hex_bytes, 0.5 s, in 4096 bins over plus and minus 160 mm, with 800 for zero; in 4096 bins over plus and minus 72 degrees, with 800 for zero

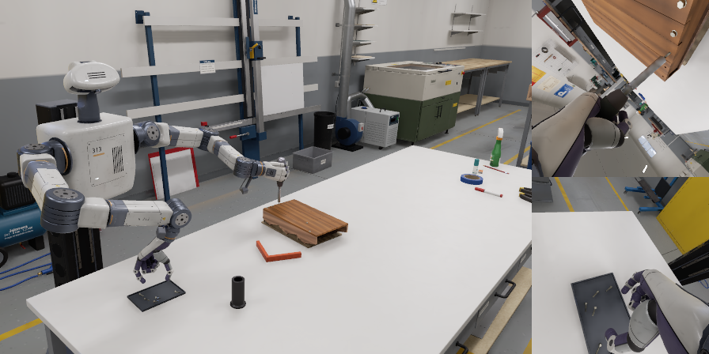R -317 768 1223, 19 97 -16, -97 21 10, 42, tips 15 7 119, 15 86 119, 6 44 74, -10 40 66, -22 39 60. L 99 619 1863, 45 9 89, -87 -20 46, 0, tips 35 -64 103, 20 -39 66, 5 -37 67, -9 -31 64, -22 -30 63. Base. Camera 815, 1 33 94, 100 -3 0

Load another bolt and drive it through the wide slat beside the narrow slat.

8008008008008008008D28008008008008008008008008008008008008008008007FF81A812800800800FFF8008008008008008008008008007FD80C7FA800800800800800800
